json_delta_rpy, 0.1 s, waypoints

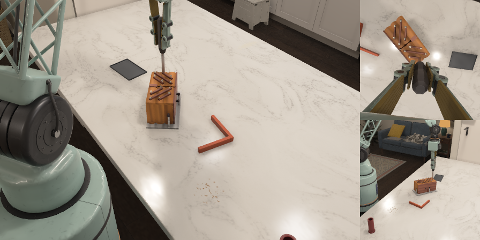R 663 -75 248, 4 0 -100, 54 84 2, 29. Base. Camera -384 -426 822, 73 20 -65, 26 -97 0

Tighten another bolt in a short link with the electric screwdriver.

{"arm": {"position": {"x": -0.2, "y": 0.5, "z": -2.8}, "rotation": {"roll": 0.3, "pitch": 0.5, "yaw": -0.3}, "grip": 0.00}, "base": {"forward": -0.4, "left": -0.3, "turn_left": 0.0}}
